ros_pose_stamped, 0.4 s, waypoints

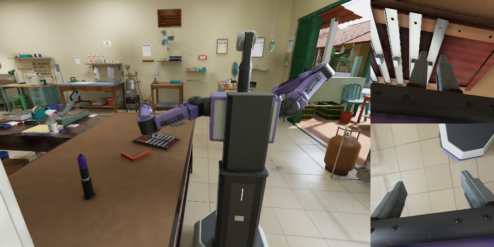R 372 -330 176, -43 0 -90, 0 100 0, 94. L 277 588 56, 19 -8 -98, 36 93 0, 20. Base. Camera -930 204 581, 94 10 -33, 10 -99 0
right_pose: {position: {x: 0.3724, y: -0.3297, z: 0.1764}, orientation: {x: -0.002, y: -0.976, z: 0.001, w: 0.219}}
right_gripper: {position: 0.0940}
left_pose: {position: {x: 0.2771, y: 0.5883, z: 0.0560}, orientation: {x: 0.184, y: 0.977, z: -0.019, w: 0.103}}
left_gripper: {position: 0.0198}
base: {forward: 0.0000, left: 0.0000, turn_left: 0.000}

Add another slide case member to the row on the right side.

right_pose: {position: {x: 0.3720, y: -0.3298, z: 0.1759}, orientation: {x: -0.004, y: -0.975, z: 0.000, w: 0.220}}
left_pose: {position: {x: 0.3039, y: 0.5875, z: 0.0925}, orientation: {x: 0.348, y: 0.933, z: -0.033, w: 0.087}}
base: {forward: -0.0004, left: 0.0000, turn_left: 0.001}
